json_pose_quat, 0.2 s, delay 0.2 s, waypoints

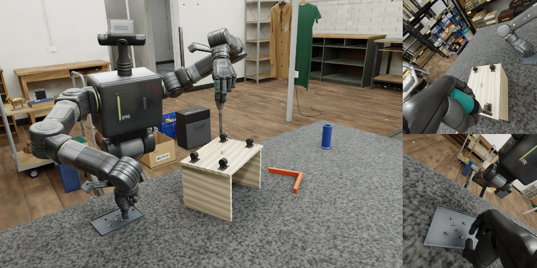R 505 -235 23, 0 0 -100, -97 26 0, 1, tips 18 35 106, 18 59 108, 6 43 74, -10 40 66, -21 39 59. L 485 171 324, -1 -1 -100, -87 50 0, 29, tips 13 -21 124, 23 -64 126, 6 -65 125, -10 -43 56, -22 -42 51. Base. Camera 1336 -492 600, -77 53 -35, 57 82 -4
{"right": {"position": [0.505, -0.235, 0.023], "rotation": [0.000, 0.609, -0.793, 0.000], "gripper": 0.001, "thumb": [0.018, 0.035, 0.106], "index": [0.018, 0.059, 0.108], "middle": [0.006, 0.043, 0.074], "ring": [-0.010, 0.040, 0.066], "little": [-0.021, 0.039, 0.059]}, "left": {"position": [0.485, 0.171, 0.324], "rotation": [0.008, 0.501, -0.865, 0.003], "gripper": 0.029, "thumb": [0.013, -0.021, 0.124], "index": [0.023, -0.064, 0.126], "middle": [0.006, -0.065, 0.125], "ring": [-0.010, -0.043, 0.056], "little": [-0.022, -0.042, 0.051]}, "base": [0.000, 0.000, 0.000]}

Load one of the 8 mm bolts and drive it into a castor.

{"right": {"gripper": 0.002, "ring": [-0.010, 0.040, 0.065], "little": [-0.021, 0.039, 0.060]}, "left": {"position": [0.485, 0.172, 0.314], "gripper": 0.014, "thumb": [0.016, -0.049, 0.116], "index": [0.022, -0.050, 0.121], "middle": [0.006, -0.052, 0.119], "little": [-0.022, -0.041, 0.051]}}
